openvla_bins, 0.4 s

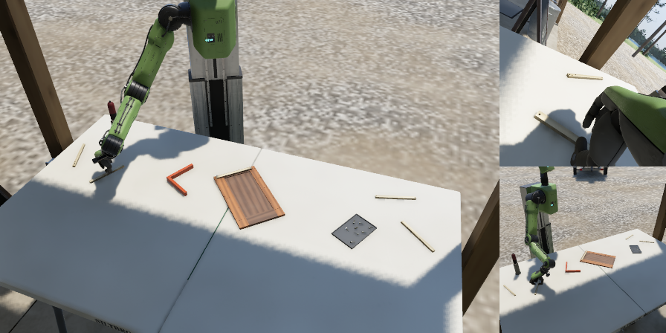R -615 17 1792, -2 75 67, -68 -50 54, 8, tips 18 31 106, 18 63 108, 6 44 74, -10 40 66. Base. Camera 1197, -1 -76 -65

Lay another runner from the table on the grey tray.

128 132 134 128 129 127 21 128 128 128 128 128 128 128 128 128 128 128 128 128 128 128
